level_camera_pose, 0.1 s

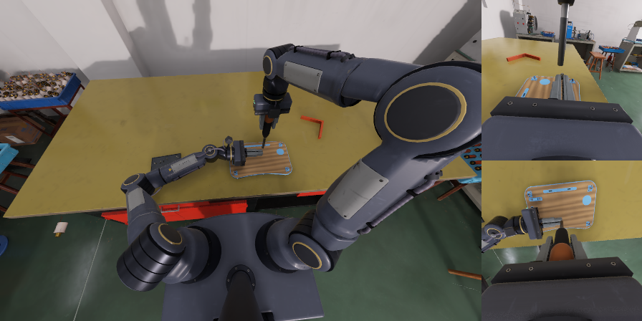R 98 441 413, 0 100 0, 100 0 9, 34. L 88 613 406, 99 8 8, 8 0 -100, 3. Base. Camera 717, 0 86 51, 100 0 0
R525610353500600500600500509034 L522653352599508508508500400003 B500500500

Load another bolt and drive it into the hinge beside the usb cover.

R524612352500600500600500509024 L522653352599509508508500400005
